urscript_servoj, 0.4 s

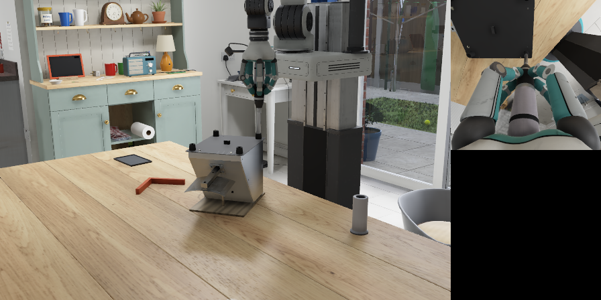R joints -31 0 142 1 36 -132, 336 165 343, 1 1 -100, -95 31 0, 25, tips 0 -21 146, 19 -7 147, 12 16 146, -12 16 147, -20 -7 147. Torso joints 835. Base. Camera 1339 1481 571, -54 -81 -24, -83 56 -2
servoj([-0.5336, 0.0080, 2.4842, 0.0105, 0.6360, -2.2969])
rq_move(215)
set_thumb([0.000, -0.021, 0.146])
set_index([0.019, -0.007, 0.147])
set_middle([0.012, 0.016, 0.146])
set_ring([-0.012, 0.016, 0.147])
set_little([-0.020, -0.007, 0.147])
set_torso([0.835])
set_base([0.000, 0.000, 0.0000])

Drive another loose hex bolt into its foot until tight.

servoj([-0.5368, 0.0109, 2.4817, 0.0101, 0.6352, -2.2935])
rq_move(239)
set_thumb([-0.003, -0.002, 0.135])
set_index([-0.008, 0.002, 0.129])
set_middle([0.000, -0.001, 0.134])
set_ring([0.004, -0.009, 0.127])
set_little([0.009, 0.000, 0.128])
set_base([0.000, 0.000, -0.0001])
